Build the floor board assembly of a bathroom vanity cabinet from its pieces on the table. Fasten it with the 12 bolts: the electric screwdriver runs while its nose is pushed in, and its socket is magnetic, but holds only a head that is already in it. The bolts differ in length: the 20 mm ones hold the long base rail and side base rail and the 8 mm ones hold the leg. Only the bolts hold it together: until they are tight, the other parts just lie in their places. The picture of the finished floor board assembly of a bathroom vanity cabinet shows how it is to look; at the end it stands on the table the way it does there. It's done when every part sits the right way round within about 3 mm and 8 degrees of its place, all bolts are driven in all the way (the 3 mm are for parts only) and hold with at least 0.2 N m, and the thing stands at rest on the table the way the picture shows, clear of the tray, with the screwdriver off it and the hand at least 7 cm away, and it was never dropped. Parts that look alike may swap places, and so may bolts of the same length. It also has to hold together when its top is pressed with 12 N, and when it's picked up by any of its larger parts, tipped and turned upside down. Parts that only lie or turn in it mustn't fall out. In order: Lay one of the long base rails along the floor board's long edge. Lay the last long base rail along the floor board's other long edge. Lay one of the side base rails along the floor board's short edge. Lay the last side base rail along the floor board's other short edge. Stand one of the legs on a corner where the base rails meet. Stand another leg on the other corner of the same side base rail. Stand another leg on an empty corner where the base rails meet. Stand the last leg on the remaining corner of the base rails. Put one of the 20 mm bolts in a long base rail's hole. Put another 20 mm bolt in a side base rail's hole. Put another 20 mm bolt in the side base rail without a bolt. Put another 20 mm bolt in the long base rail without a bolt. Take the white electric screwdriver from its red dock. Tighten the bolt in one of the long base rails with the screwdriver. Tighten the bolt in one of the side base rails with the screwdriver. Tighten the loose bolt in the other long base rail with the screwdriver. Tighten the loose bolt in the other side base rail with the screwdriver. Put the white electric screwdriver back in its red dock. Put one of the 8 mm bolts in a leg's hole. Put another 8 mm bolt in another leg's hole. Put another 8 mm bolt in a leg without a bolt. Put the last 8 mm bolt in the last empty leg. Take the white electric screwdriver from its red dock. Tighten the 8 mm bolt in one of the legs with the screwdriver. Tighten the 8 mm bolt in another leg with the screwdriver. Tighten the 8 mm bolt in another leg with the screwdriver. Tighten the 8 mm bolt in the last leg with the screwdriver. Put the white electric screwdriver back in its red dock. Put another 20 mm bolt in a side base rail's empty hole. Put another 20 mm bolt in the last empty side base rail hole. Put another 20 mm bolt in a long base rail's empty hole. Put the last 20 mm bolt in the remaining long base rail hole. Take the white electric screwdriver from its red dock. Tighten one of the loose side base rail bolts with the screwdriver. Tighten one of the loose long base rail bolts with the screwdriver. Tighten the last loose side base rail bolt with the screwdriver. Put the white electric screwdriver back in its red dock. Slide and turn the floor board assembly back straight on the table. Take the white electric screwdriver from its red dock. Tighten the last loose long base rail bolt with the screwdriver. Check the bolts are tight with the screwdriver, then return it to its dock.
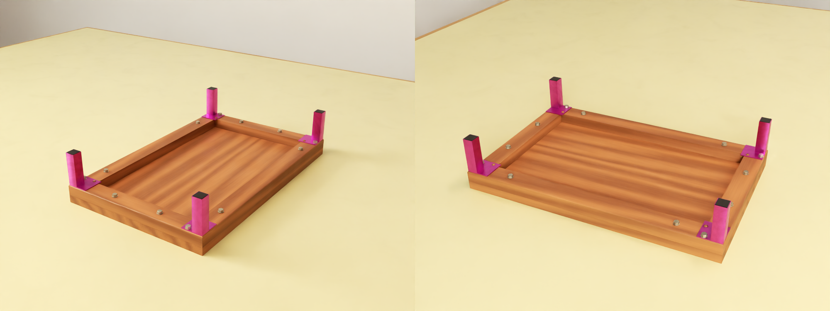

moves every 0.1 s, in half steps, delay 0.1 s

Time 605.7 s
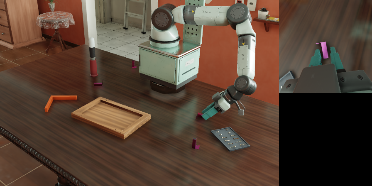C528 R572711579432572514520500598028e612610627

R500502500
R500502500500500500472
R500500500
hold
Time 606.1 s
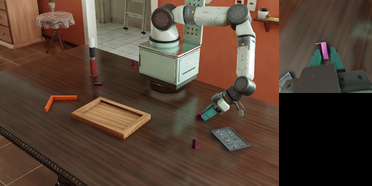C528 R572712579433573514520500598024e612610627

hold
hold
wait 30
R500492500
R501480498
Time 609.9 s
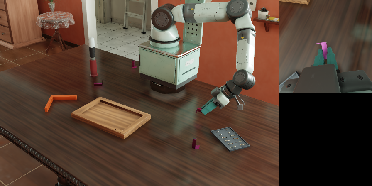C528 R570703579435574514520500598012e611603628

R431448486494506477500
R419456481494506472500
R413462479493508471500
R410462480492508468500
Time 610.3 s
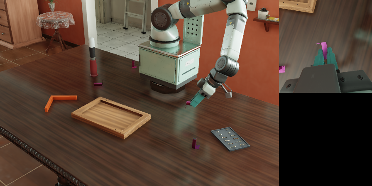C528 R555693576449585513524500597012e602585622

R413462484492506468500
R412464485491506470500
R409470489491508470500
R406478494490508467500
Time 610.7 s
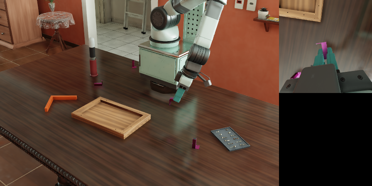C528 R537686572470595509529500596012e580567612

R407488499490508467500
R407496506489508469500
R409500515487508468500
R411498519487508468500
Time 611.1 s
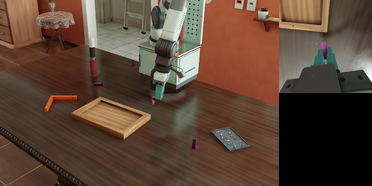C528 R517684573492600503535500594012e548556606

R410498525487508468500
R413500527488506471500
R412500533486508470500
R414498537486508467500
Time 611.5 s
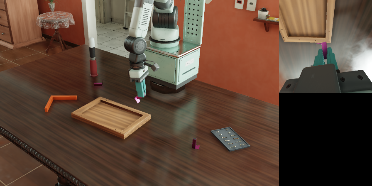C528 R499683578514599494539500592012e514552610

R412496543484508466500e372516557
R415496550484508466500
R422496554484508466500
R423498562484510466500
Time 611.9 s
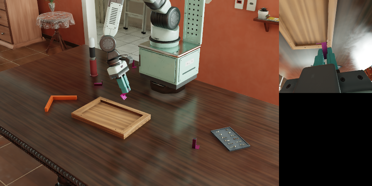C528 R482683588537591482545500590012e488555621

R430502567483508467500
R434506576482508469500
R440512580482508469500
R445518584483508467500
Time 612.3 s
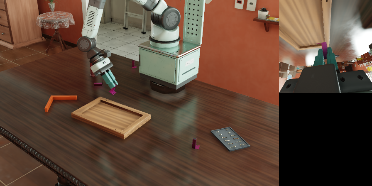C528 R468683602555577468550500587012e468563635

R450522580483508467500
R450522580480508468500
R451522578481508471500
R456524574483508475500
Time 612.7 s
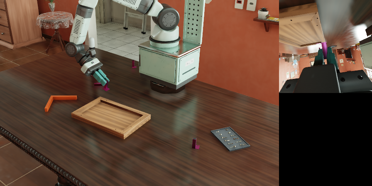C528 R457687620569558455555500584012e452578649

R467528562485506479500
R477532547489504483500
R485534526494502491500
R492534512
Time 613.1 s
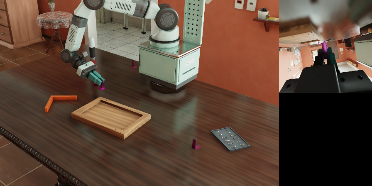C528 R450693631574543448558499582012e444594661

R499528502
R501518498500500500500
R500510500
hold
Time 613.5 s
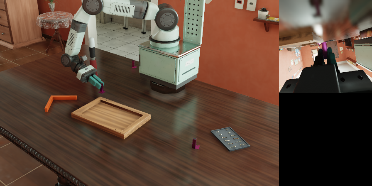C528 R450698632574542448558500581012e442600663

hold
R500500500
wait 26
R499500497
R499500494
R498502489
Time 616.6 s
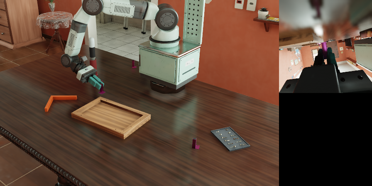C528 R450699632574542448558500581012e442600663

R498502482
R497502479
R497500479
R497500479
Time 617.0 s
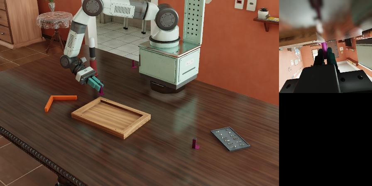C528 R449699628574542448558500582012e442601661

R496502476501500498500
R497502479
R498502482
R497502483
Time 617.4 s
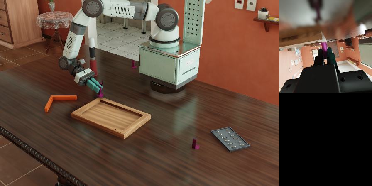C528 R449699624574542448558499582012e442602658

R499504487
hold
R499504497
R500504500
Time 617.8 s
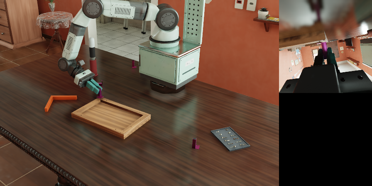C528 R449700622574542448558499582012e442603657

R500504500
R500504500
R500506500
hold
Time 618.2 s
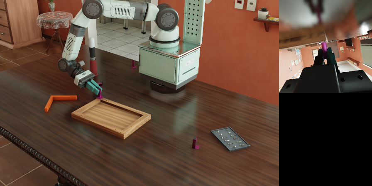C528 R448701622574542448558499582012e442604657

hold
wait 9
R500500500500500500514
R500500500500500500510
hold
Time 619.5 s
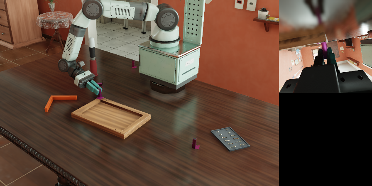C528 R448701622574542448558499581012e442604657

hold
hold
hold
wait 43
R500496500
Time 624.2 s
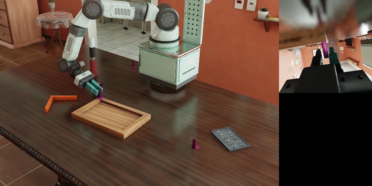C528 R448701622574542448558499581022e442604657

R499490502
R498482503
R494474506503500499500
R490470508506502499518
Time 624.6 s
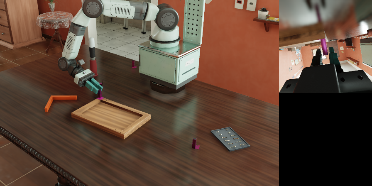C528 R448699622574542448558499581022e442603657

R490472512509504497500
R493480514516506494500
R496494517524508489500
R498506518529510488500
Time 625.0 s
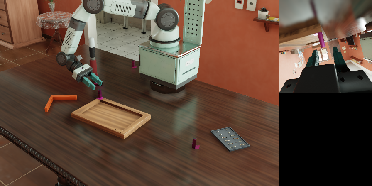C528 R446694624574544449561490579040e443597657

R499512521530512486500
R500514519531512485500
R499514521533514486500
R499512521532514487500
